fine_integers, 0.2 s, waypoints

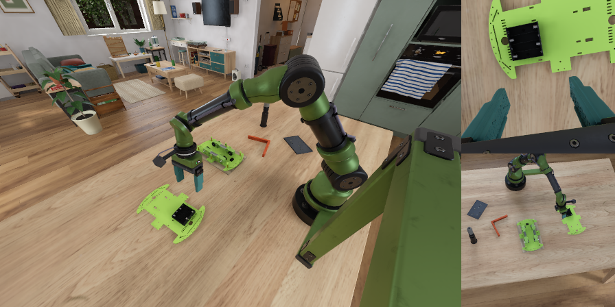R 375 291 104, -10 18 -98, 98 20 -6, 80. Camera 37 439 553, 50 -54 -67, -73 -68 0
37529,29055,10408,-18709,-22801,-1183,7974

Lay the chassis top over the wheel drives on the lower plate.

35298,33415,9769,-19431,-23668,-305,7974
